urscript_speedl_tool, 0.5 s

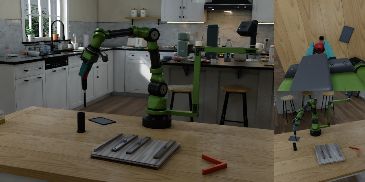R -273 247 1842, -39 91 15, 36 0 93, 34. Camera 1327, 0 18 98, 100 -2 0

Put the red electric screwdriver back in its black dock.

speedl(in_tool([0.022, 0.013, 0.049, -0.10, 0.01, 0.22]), a=5)
rq_move(255)
